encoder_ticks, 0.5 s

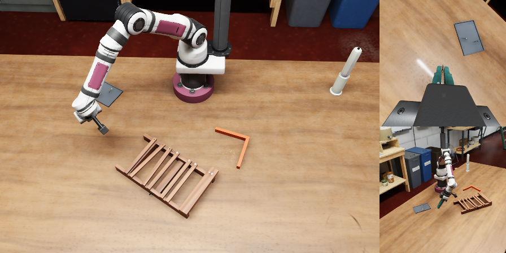R joints 42 44 93 -52 66 101, 231 -363 89, -40 -27 -88, -64 76 6, 6. Camera 903 62 1084, -55 -5 -84, -6 100 -3
2530,2548,3102,1456,2799,3199,6

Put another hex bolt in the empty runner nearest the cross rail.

2559,2423,3268,1938,2682,2824,3
